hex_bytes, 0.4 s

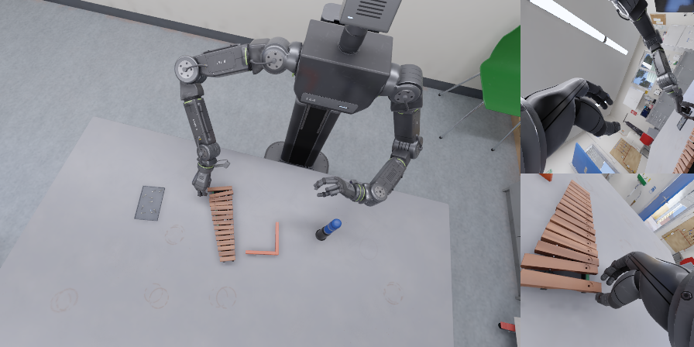R -176 1105 402, 0 100 1, -38 1 -93, 22, tips 12 22 105, 19 57 106, 5 56 105, -8 34 55, -17 32 50. L 247 876 322, -92 34 -21, 40 86 -33, 32, tips 12 -17 105, 20 -61 106, 5 -62 106, -8 -34 56, -18 -33 50. Base. Camera 1137, 5 92 40, 100 -5 0

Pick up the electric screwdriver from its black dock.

80281F804800800800BA68008008008008008008008008008008008008008008008008008008008008009A9800800800800800800800800800800800800800800800800800800
